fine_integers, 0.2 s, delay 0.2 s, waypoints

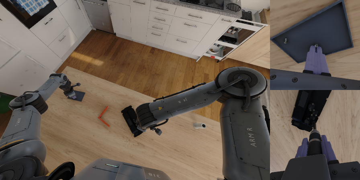R 247 -38 215, -1 -1 -100, 97 -25 -1, 30. L 376 643 18, -21 18 -96, -65 -76 0, 2. Base. Head 10 68. Camera 216 10 860, 37 7 -93, 18 -98 0
24716,-3772,21543,-24799,-19263,243,3034,37560,64251,1839,-28309,10513,4004,200,0,0,0,1762,11855

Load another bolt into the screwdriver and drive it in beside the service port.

24767,-3781,21616,-24800,-19261,243,106,37458,64226,2642,-28306,10533,4037,199,5,-11,0,1792,11857
